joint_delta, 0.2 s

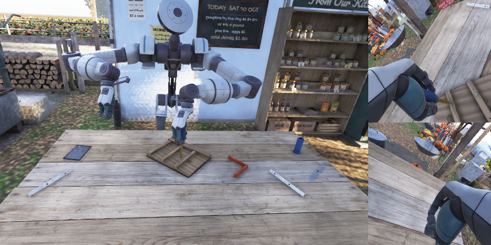R joints 84 77 -64 127 51 -73 63, 631 -363 255, 0 0 -100, 98 -18 0, 0, tips 24 50 133, 27 67 136, 9 55 88. L joints 94 35 -80 106 49 -75 39, 726 26 180, -3 19 -98, -87 48 12, 21, tips 21 -31 153, 33 -74 154, 9 -71 155. Torso joints 479. Base. Camera 1712 -74 750, -90 10 -43, 8 100 5

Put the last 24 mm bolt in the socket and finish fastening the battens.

R500500500500501500500500t500501500i500499500m500500500 L498499500499498501500485t502471491i497515495m498512495 B500500500
